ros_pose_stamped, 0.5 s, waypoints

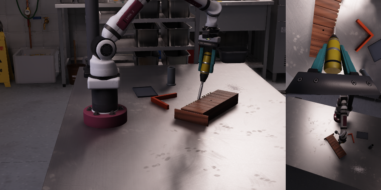R 417 129 166, -10 -3 -99, -85 52 7, 37. Camera 49 -1636 621, 6 95 -30, 100 -6 -1
pose: {position: {x: 0.4167, y: 0.1293, z: 0.1661}, orientation: {x: 0.491, y: -0.870, z: -0.010, w: 0.051}}
gripper: {position: 0.0371}

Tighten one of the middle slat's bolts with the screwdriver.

pose: {position: {x: 0.4073, y: 0.1190, z: 0.1864}, orientation: {x: 0.493, y: -0.868, z: -0.038, w: -0.031}}
gripper: {position: 0.0273}
